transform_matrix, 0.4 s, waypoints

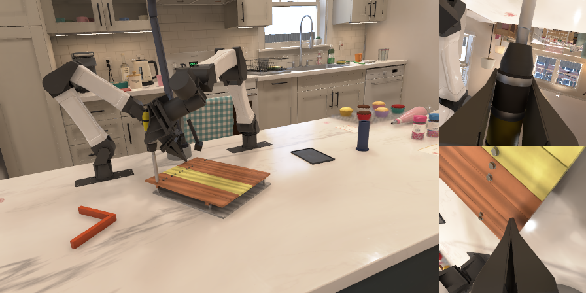R 184 -34 53, 29 59 -75, -31 -69 -66, 0. L 302 -165 178, -41 -83 -39, 90 -44 0, 32. Camera 1169 -317 412, -88 38 -30, 41 91 -7
right matrix: 0.905 -0.314 0.287 0.184 -0.425 -0.686 0.591 -0.034 0.011 -0.657 -0.754 0.053; gripper: 0.000
left matrix: 0.173 0.897 -0.408 0.302 0.349 -0.443 -0.826 -0.165 -0.921 0.000 -0.390 0.178; gripper: 0.032

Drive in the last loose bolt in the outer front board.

right matrix: 0.905 -0.315 0.286 0.184 -0.425 -0.686 0.590 -0.034 0.011 -0.656 -0.755 0.053
left matrix: 0.178 0.895 -0.409 0.301 0.349 -0.446 -0.824 -0.165 -0.920 0.004 -0.392 0.176; gripper: 0.022
